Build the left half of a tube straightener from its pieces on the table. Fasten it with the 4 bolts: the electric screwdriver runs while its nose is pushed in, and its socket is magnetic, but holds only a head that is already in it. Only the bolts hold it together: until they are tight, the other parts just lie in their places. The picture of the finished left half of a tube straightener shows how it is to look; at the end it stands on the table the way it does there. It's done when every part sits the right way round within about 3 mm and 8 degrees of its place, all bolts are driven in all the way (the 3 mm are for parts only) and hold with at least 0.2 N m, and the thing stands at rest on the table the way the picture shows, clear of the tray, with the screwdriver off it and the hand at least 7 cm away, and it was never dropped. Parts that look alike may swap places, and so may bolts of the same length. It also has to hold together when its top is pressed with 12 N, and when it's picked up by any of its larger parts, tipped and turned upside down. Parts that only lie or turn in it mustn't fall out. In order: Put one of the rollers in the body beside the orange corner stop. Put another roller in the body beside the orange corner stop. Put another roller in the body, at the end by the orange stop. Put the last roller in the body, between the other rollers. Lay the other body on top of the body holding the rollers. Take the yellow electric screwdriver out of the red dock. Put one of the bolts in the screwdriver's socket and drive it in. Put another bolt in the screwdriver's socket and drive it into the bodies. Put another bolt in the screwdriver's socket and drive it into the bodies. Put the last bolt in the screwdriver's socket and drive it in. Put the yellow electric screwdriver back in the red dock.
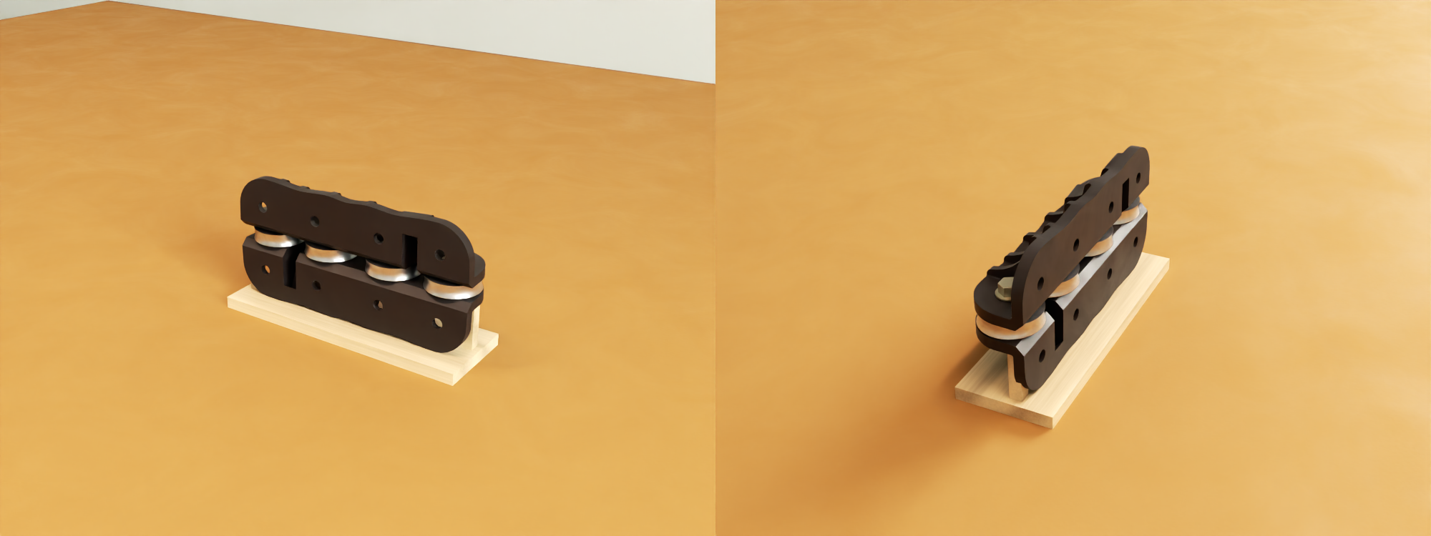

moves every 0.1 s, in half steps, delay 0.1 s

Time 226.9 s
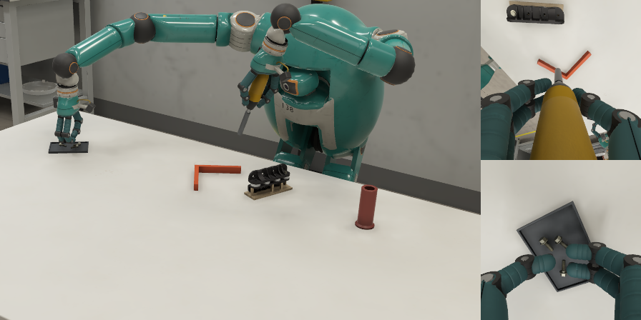C522 R382684724501600507477507403011t500486630i512513631m488514631e427608776 L513628665472594520421489440022t500520645i512481646m488481646e600599656

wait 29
Lm500515494
R498504499500502500500
R498510499
R498512499500502500500
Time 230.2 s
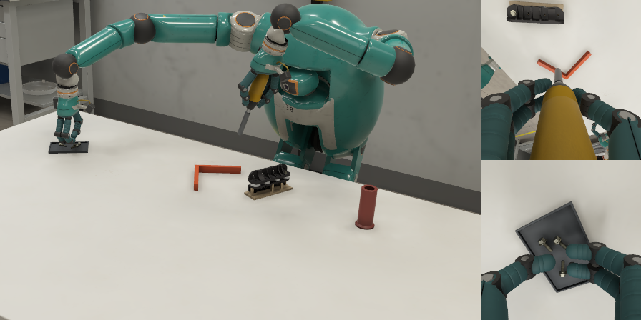C522 R381685724501600507476507403011t500486630i512513631m488514631e427608775 L513627665472594520421489440022t500520645i512481646m488481646e600599656

R498510499
R500510500
R502510501
R500510500
